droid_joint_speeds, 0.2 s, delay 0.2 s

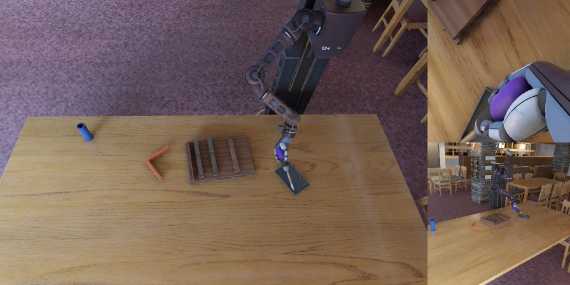R joints 46 47 -83 96 15 -62 -127, 540 -237 65, 94 7 -32, -27 -41 -87, 21, tips 13 22 104, 20 54 105, 6 58 104, -9 36 47, -18 35 42. Torso joints 721. Base. Camera 1117 -612 1180, -52 4 -85, 4 100 2

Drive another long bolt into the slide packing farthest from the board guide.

[0.00, -0.01, 0.00, 0.00, 0.00, 0.00, 0.00, 0.92, 0.000, 0.000, 0.000, 0.000, 0.000, 0.000, 0.000, 0.000, 0.000, 0.000, 0.000, 0.000, 0.000, 0.000, 0.000, 0.000, 0.000, 0.000, 0.00]
